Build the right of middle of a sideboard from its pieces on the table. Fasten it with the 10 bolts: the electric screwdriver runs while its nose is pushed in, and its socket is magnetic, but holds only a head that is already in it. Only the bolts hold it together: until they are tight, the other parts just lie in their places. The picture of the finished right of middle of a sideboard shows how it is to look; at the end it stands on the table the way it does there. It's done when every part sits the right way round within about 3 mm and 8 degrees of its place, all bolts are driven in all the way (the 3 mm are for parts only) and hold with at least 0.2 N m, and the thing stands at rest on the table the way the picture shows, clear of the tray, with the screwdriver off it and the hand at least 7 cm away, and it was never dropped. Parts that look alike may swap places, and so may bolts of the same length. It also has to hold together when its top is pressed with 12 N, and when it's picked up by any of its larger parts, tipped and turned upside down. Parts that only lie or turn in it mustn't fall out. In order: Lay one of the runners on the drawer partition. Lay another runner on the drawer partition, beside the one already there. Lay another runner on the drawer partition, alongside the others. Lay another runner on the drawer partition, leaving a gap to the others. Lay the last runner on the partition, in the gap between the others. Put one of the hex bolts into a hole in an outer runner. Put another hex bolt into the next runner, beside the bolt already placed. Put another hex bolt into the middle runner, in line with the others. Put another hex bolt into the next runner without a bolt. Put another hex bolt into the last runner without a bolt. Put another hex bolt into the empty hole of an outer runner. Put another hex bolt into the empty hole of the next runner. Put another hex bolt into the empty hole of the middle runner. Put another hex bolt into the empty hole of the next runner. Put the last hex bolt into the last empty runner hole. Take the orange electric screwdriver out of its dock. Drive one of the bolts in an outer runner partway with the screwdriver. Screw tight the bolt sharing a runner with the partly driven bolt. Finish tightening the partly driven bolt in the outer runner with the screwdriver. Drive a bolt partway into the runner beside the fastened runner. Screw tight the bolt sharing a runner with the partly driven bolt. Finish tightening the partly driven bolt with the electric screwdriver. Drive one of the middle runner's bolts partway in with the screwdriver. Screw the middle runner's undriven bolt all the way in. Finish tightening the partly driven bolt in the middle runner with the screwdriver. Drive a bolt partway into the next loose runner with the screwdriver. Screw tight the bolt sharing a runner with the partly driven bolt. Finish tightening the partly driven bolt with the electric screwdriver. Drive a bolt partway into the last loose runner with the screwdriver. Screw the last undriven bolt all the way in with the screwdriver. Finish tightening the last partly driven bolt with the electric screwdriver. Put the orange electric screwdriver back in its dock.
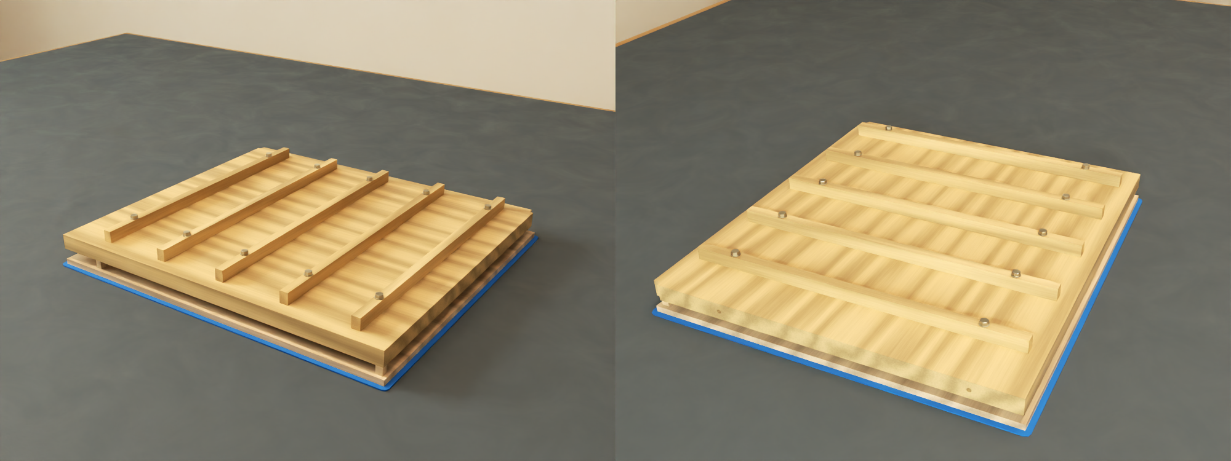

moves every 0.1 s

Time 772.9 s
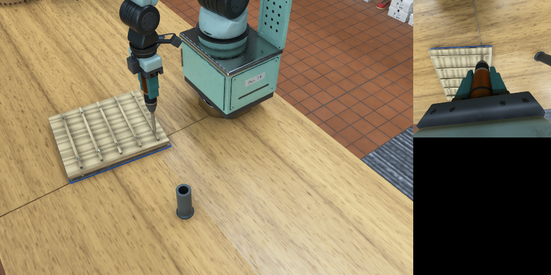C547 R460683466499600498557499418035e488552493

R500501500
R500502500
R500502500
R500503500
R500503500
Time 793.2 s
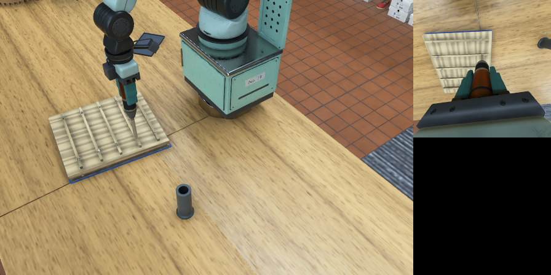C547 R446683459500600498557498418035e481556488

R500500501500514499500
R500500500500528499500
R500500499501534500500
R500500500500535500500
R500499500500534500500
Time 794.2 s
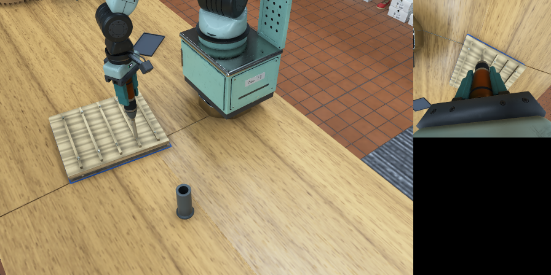C547 R446683459500600499450499413035e487557481

R500499500500534500500
R500499500500532500500
R500499500500520500500
hold
R500499500500501500500
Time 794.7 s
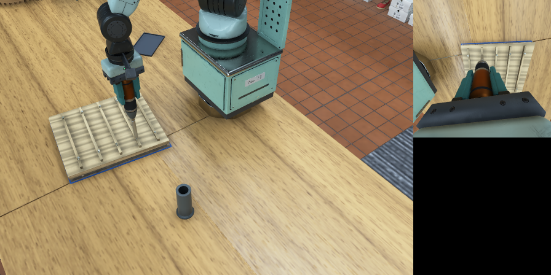C547 R446683459499600499418499443035e489558479

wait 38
R500500500
R500501500
R500502500
R500503500
R500503500
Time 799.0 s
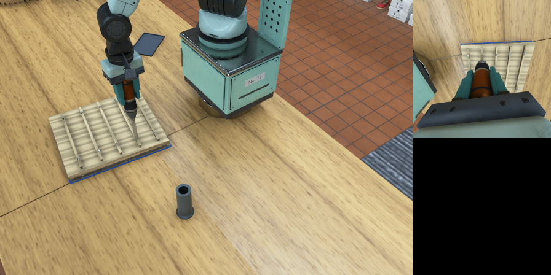C547 R446683459500600499418499443035e489558478

R500503500
R500503500
R500503500
R500503500
hold
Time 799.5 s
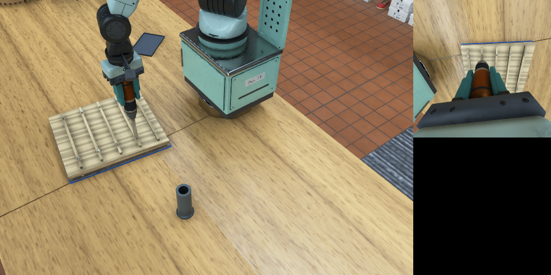C547 R446684459500600499418499443035e488558478

R500503500
hold
hold
hold
hold
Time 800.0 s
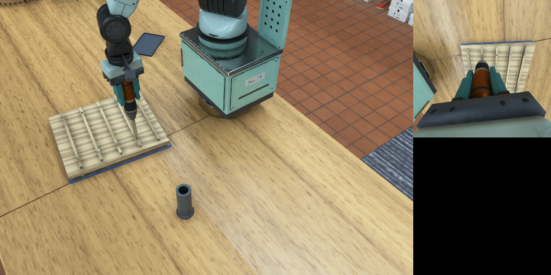C547 R446684459500600499418499443035e488558478

R500503500
hold
hold
hold
hold
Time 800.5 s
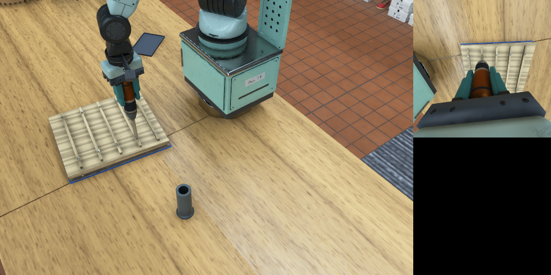C547 R446684459500600499418499443035e488558478

R500503500
hold
hold
hold
R500503500
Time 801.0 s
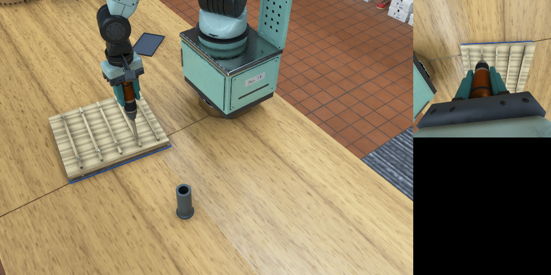C547 R446684459500600499418500443035e488558478

hold
hold
hold
R500503500
hold
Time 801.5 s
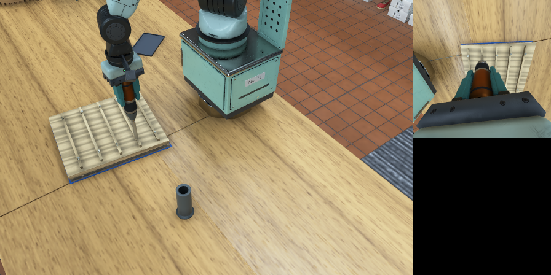C547 R446685459500600499418500443035e488558478

hold
hold
hold
hold
hold
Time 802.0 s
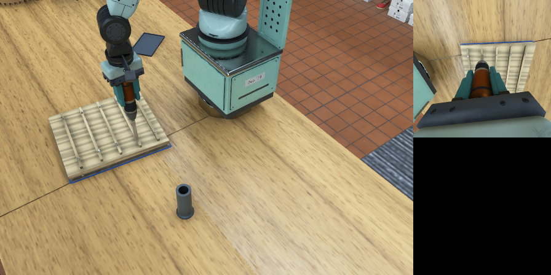C547 R446685459500600499418500443035e488558478

hold
hold
hold
hold
hold
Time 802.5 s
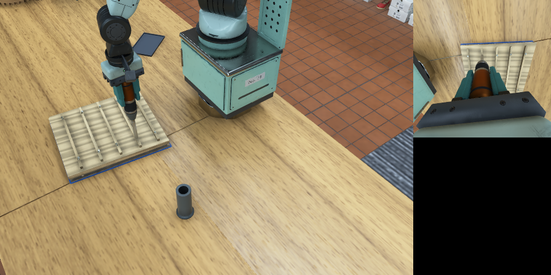C547 R446685459500600499418500443035e488558478

hold
hold
hold
hold
hold
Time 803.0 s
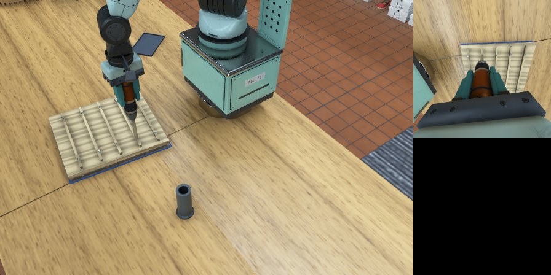C547 R446685459500600499418500443035e488558478

hold
hold
hold
hold
hold
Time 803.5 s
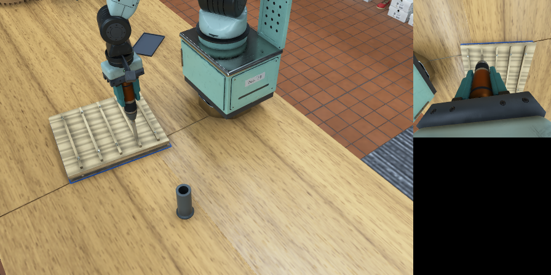C547 R446685459500600499418500443035e488558478

hold
hold
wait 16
R500500500
R500494500
R499488502
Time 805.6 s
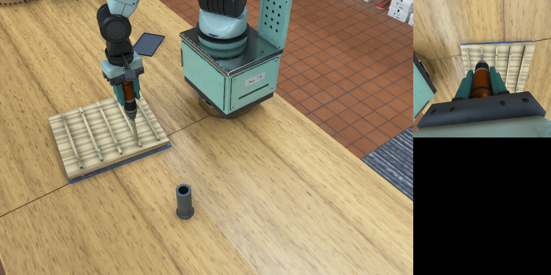C547 R446683459500600499418499443035e489558478

R496482509
R491480518
R485483531
R480488542
R478493548
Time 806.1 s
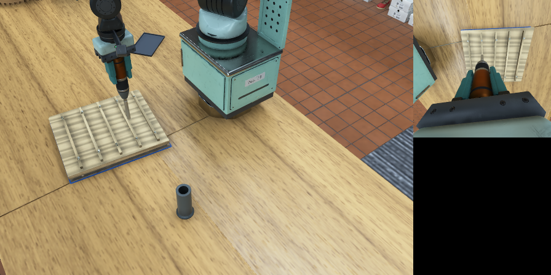C547 R439675474500600499418499443035e489553488

R477497548
R477501546
R477505543
R481507535
R484507529
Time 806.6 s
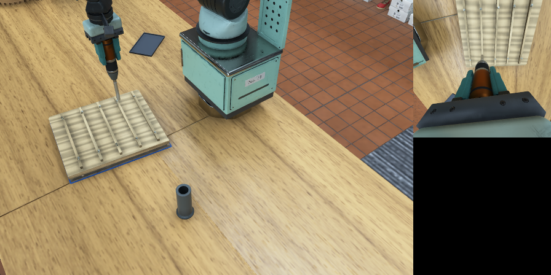C547 R428678497500600499418499443035e479554495

R490508518
R494509509
R497507503
R499503500
R500501500
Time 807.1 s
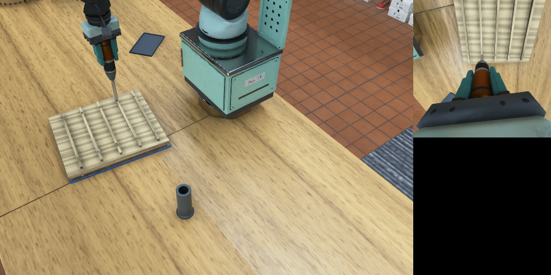C547 R425681500499600499418499443035e474557495

R500500500
hold
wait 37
R500500500
R501501501500500501500
hold
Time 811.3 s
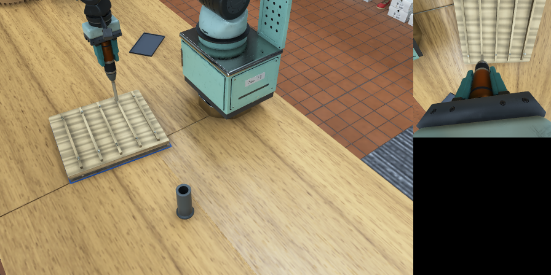C547 R426682501499600499418498443035e473557495

hold
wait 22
R500500500
R500501500
R500501500
R500500500500499500500
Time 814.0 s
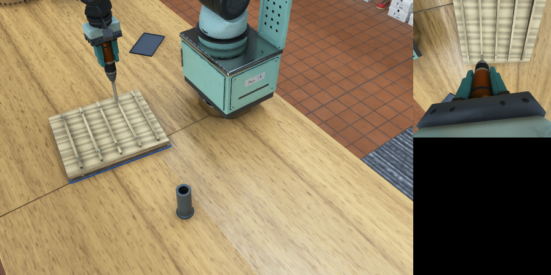C547 R426683501499600499418498443035e473557495

R500500500500488500500
R500500500500474500500
R500500500500467500500
R500501500501466500500
R500501500500466501500
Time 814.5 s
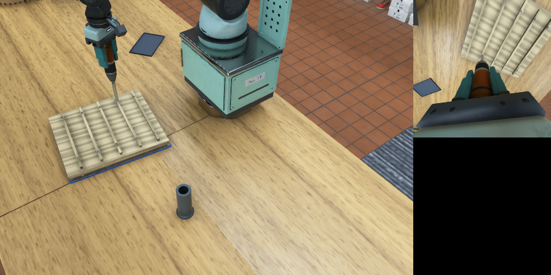C547 R426683501499600499457499410035e472557499

R500499501500465501500
R500499500500465500500
R500499500500465500500
R500499500500465500500
R500499500500466500500
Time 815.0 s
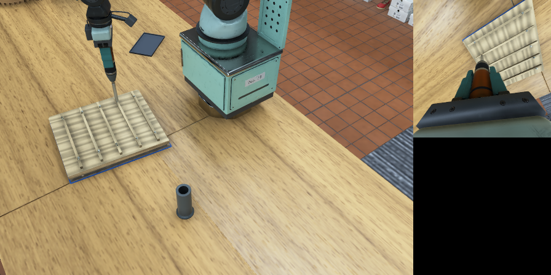C547 R426683501499600499521499402035e471556504

R500499500500465500500
R500499501500467500500
R499499501500477500500
R500499500500491500500
R500499500
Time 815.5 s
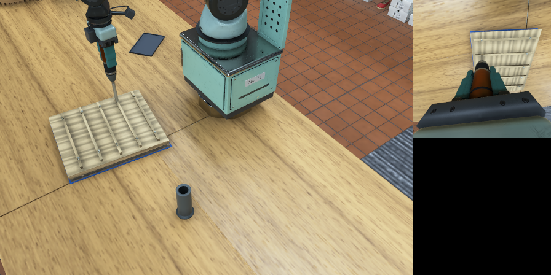C547 R425683501499600498557499418035e470556508

hold
hold
R500499500500500500500
hold
hold
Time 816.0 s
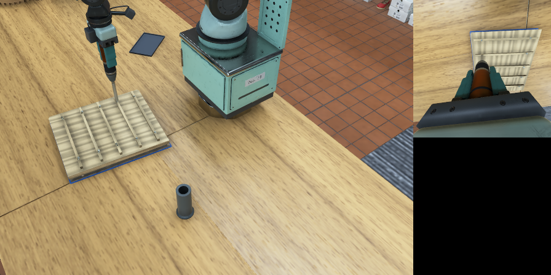C547 R425683501499600498557499418035e470556508

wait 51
R500500500
hold
R500501500
R500502500
R500503500
R500504500
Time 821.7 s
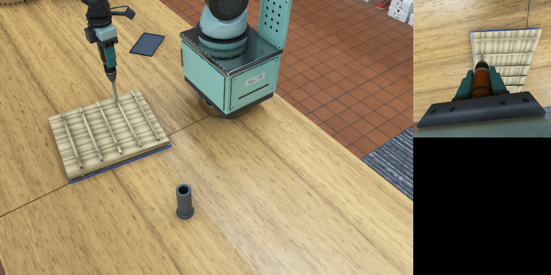C547 R425683501499600498557499418035e470556508

hold
hold
R500502501
hold
hold
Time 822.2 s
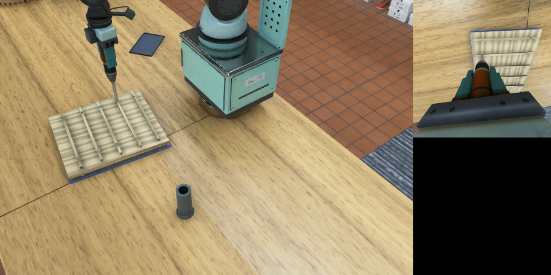C547 R425684501499600498557499418035e469556508

R500503500
hold
hold
hold
hold
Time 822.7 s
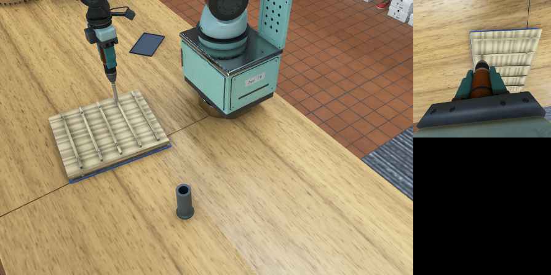C547 R425684501500600498557499418035e469556508

hold
hold
hold
R500503500
hold
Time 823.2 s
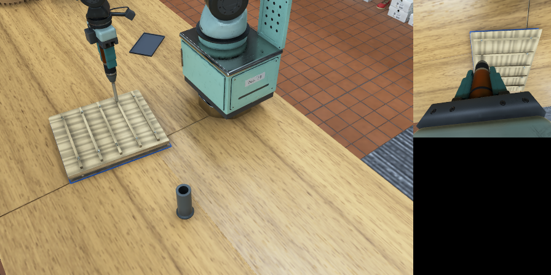C547 R425684501500600498557499418035e469557508

hold
hold
hold
hold
hold
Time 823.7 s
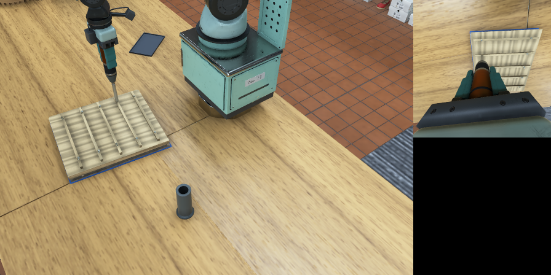C547 R425684501500600498557499418035e469557508

hold
R500503500
hold
hold
hold
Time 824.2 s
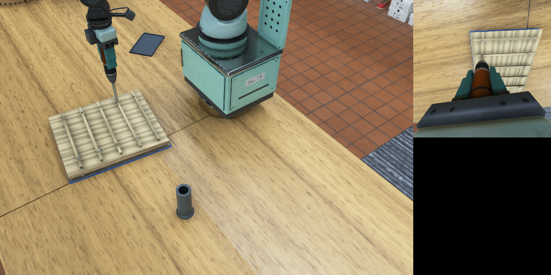C547 R425684501500600498557499418035e469557508

hold
hold
hold
R500503500
hold
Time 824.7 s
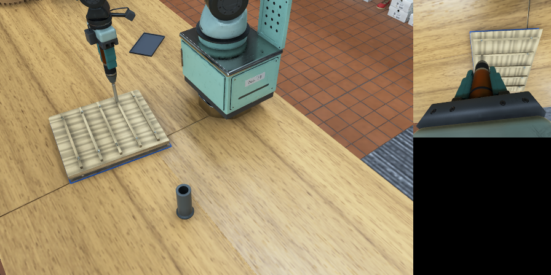C547 R425685501500600498557499418035e469557508

hold
hold
hold
hold
hold
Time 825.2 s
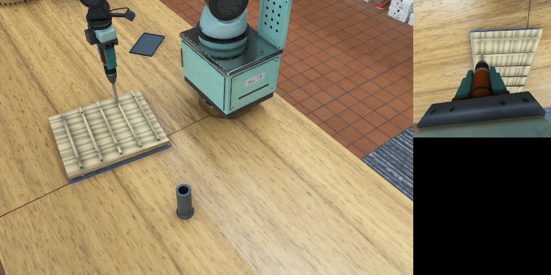C547 R425685501500600498557499418035e469557508

R500503500
hold
hold
hold
hold
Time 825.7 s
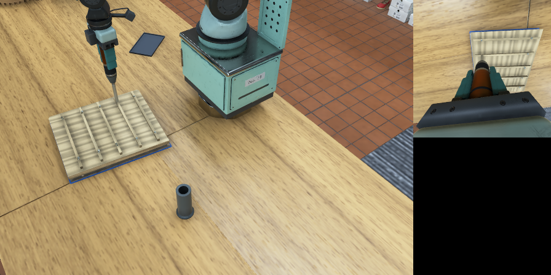C547 R425685501500600498557499418035e468557508

hold
hold
hold
hold
hold
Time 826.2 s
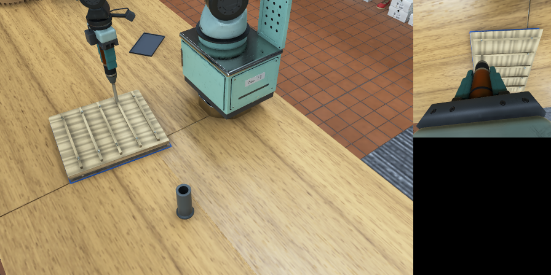C547 R425685501500600498557499418035e468557508

R500503500
hold
hold
hold
hold
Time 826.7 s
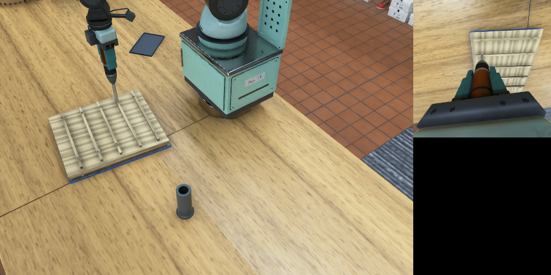C547 R425685501500600498557499418035e468557508

hold
hold
hold
hold
R500503500
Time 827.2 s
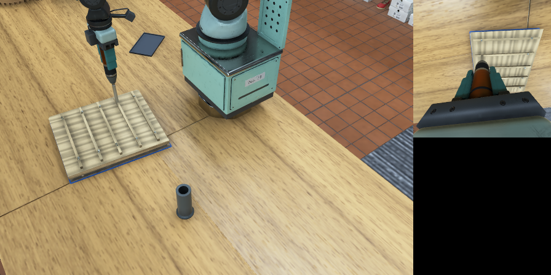C547 R425685501500600498557499418035e468557508

hold
hold
hold
R500503500
hold
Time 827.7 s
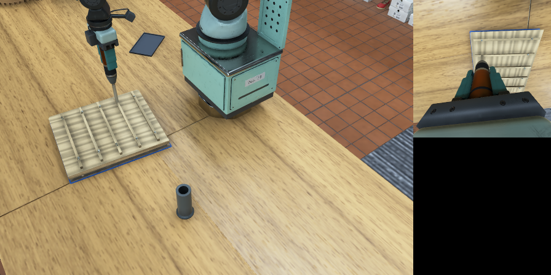C547 R425686501500600498558499419035e468557508

hold
hold
hold
hold
hold
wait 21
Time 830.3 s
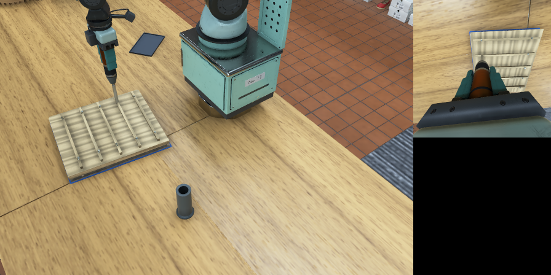C547 R425686501500600498557499418035e468557507

hold
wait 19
R500500500
R500494500
R502488498
R506481491
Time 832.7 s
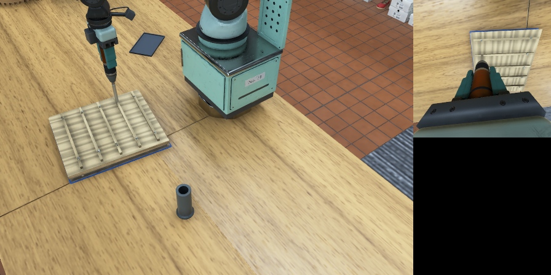C547 R426683501499600498557499418035e470556508

R510478480
R516484468
R521490459
R525495454
R526499453
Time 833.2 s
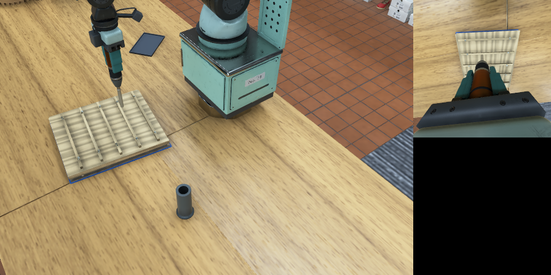C547 R435676483499600499557499418035e481552502

R525502454
R523504457
R520506461
R515507469
R508509481
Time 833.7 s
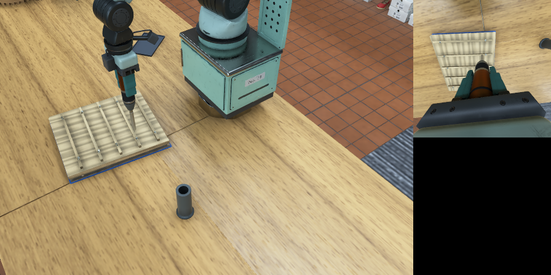C547 R446679461499600499557499418035e483554492

R503510490
R501507496
R500503500
hold
hold
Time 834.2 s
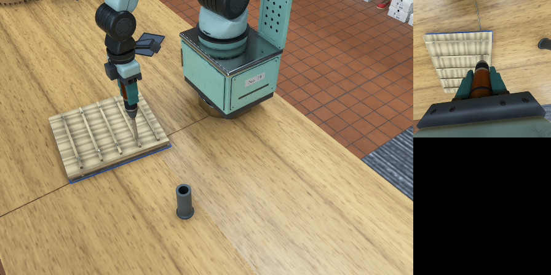C547 R447683459499600498557499418035e481556489

R500499500
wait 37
R499500501499500500500
hold
R499500501
hold
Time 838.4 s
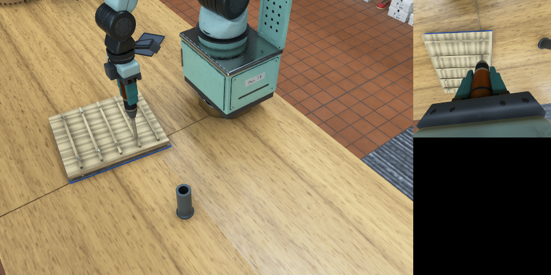C547 R447683459499600498557498418035e481556489

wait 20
R501499500
R502499501499500501500
hold
hold
hold
hold
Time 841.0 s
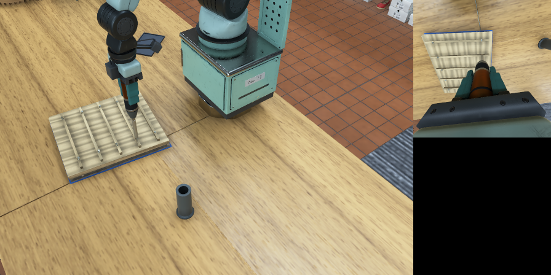C547 R447683460498600497557498418035e481556490

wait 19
R500500500
R500502500
R500502500
R500502500
R500503500
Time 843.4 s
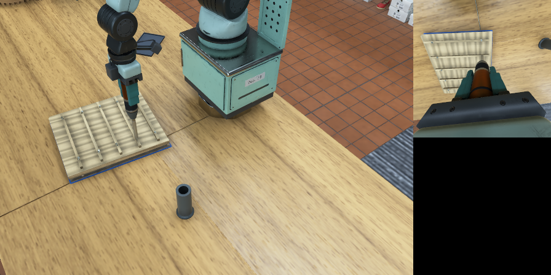C547 R447684460499600497557498418035e480556489

R501503500
R501504500
R500503500
hold
R500503500
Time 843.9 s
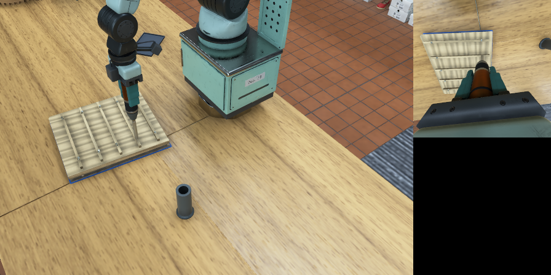C547 R447685460498600497557498418035e480556489

hold
hold
R500503500
hold
hold
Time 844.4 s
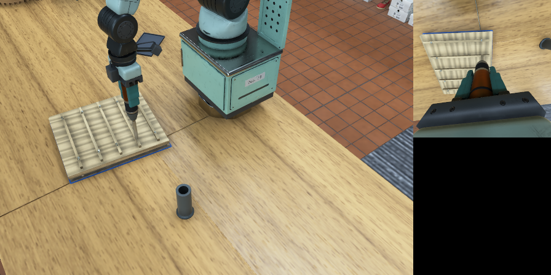C547 R447685459499600497557498418035e480557488

hold
hold
hold
hold
hold
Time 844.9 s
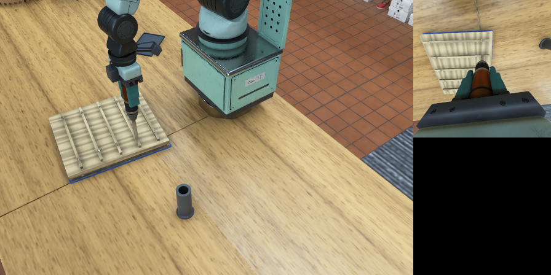C547 R447685459499600497557498418035e480557488

hold
R500503501
R500503501
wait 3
R500503500
hold
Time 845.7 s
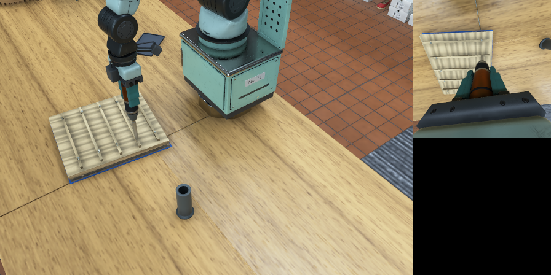C547 R447686460499600497557498418035e479557488

hold
hold
hold
hold
hold
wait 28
